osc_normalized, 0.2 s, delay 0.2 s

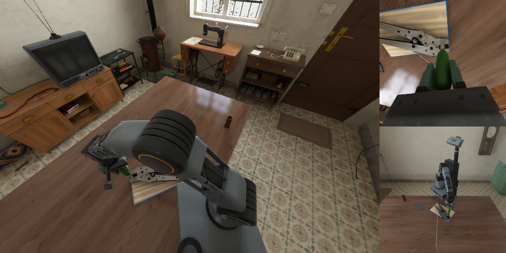R 266 441 201, 0 0 -100, -32 95 0, 31. Base. Camera 14 156 780, 61 -8 -78, -13 -99 0

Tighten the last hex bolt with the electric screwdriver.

[0.001, -0.002, -0.008, 0.000, 0.000, 0.000, 1.00, 0.000, 0.000, 0.000]
